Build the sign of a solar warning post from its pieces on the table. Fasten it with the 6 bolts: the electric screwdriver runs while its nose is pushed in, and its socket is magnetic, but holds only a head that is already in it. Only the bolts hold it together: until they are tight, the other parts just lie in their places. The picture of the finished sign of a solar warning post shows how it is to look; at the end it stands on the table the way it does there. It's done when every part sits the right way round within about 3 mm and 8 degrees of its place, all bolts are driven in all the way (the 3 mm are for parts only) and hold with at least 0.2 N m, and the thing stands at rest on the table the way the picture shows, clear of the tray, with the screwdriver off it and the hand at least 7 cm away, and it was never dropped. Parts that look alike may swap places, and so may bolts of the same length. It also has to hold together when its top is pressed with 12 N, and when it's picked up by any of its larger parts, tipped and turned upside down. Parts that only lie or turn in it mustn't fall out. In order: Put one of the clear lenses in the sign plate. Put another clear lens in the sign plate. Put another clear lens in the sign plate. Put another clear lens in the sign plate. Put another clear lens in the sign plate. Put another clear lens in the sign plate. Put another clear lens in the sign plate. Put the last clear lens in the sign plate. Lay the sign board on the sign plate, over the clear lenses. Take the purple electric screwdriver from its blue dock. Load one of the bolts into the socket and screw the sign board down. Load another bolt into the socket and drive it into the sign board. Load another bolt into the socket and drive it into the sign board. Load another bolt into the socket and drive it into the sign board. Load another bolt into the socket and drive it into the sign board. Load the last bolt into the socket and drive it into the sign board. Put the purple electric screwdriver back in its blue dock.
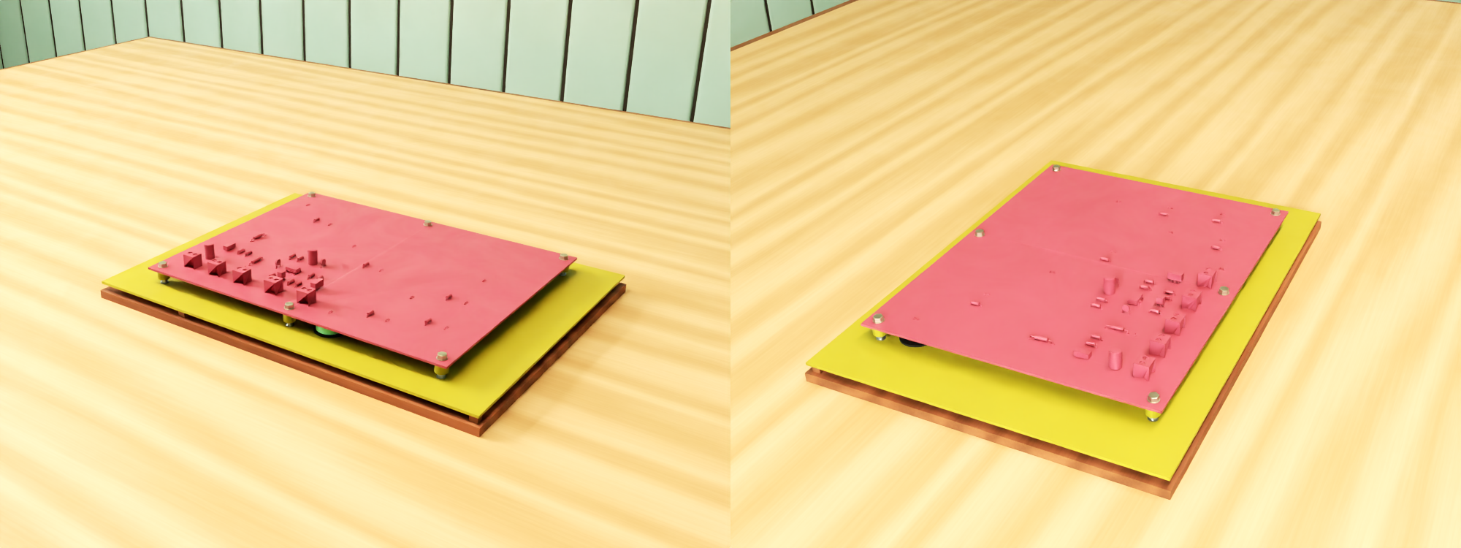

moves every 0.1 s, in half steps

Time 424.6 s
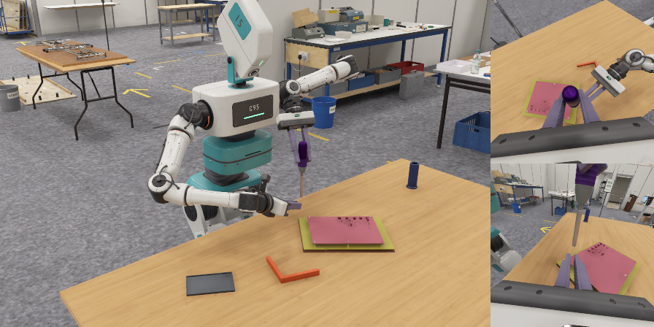C522 R542700641566539564568503427009e426669619 L548658642515581443403501476032e597594726

R447504444512516539500 L541506480501492502500
R450512445514520547500 L561514470501486502500
R452516449515522549500 L576518464500484500500
R451516451515526549500 L583520460500482500500
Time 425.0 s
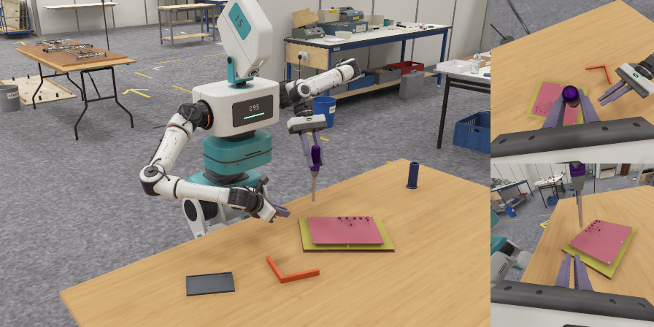C522 R531702629560554559551531420009e421660616 L561661635519582446406500467032e599597726

R452516453512528548500 L586522461500480500500
R452514453510528549500 L587520460500480500500
R452514453509530547500 L587520460500482500500
R449514452507532546500 L584520462499482498500
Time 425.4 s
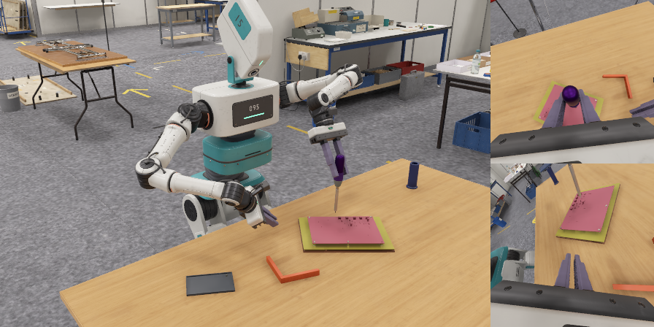C522 R520706618549570552516551416009e418653614 L580666626526582450412500453032e601603724

R449512452507534546500 L582520463499480498500e495514482
R451510451506536545500 L584520462499480498500
R453512450502538542500 L585520459499482498500
R452514449501540540500 L585520459497482499500
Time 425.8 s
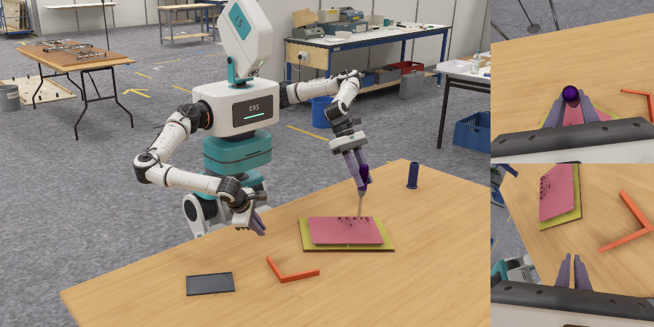C522 R509708607537583543475553419009e418648613 L600671617534582455420500440032e600608719

R450516450501540540500 L580522464496482497500
R450516450498542539500 L570530469496484497500
R451514451496544539500e502480495 L550538475499488498500
R449510452494544535500 L525536484
